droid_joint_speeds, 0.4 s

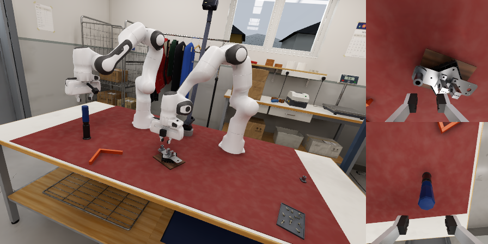R joints -45 -16 21 147 8 49 -112, 450 -534 261, 0 0 -100, 99 -14 0, 56. L joints 62 17 -11 137 7 27 40, 386 -24 102, 0 0 -100, 9 100 0, 29. Camera 1262 304 576, -90 -25 -35, -31 94 13

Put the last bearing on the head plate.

[0.00, 0.00, 0.00, 0.00, 0.00, 0.00, 0.00, 0.30, -0.24, -0.26, -0.14, 0.30, -0.06, -0.03, -0.26, 0.50]
